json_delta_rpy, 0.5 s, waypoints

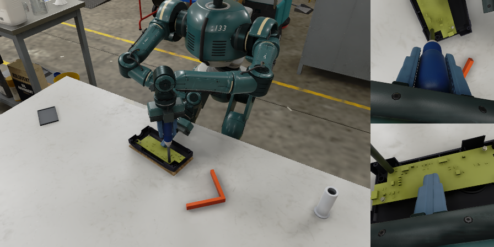R 492 29 44, 83 -14 -53, -17 -99 0, 0. L 551 87 175, -1 1 -100, -71 70 1, 34. Base. Camera 1180 531 854, -66 -39 -64, -51 86 0

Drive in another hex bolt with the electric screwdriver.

{"right": {"position": {"x": 0.2, "y": -0.4, "z": -3.1}, "rotation": {"roll": -0.1, "pitch": 0.5, "yaw": 0.0}}, "left": {"position": {"x": 0.0, "y": -0.2, "z": 5.9}, "rotation": {"roll": 0.2, "pitch": 0.1, "yaw": -0.6}, "grip": 0.00}}
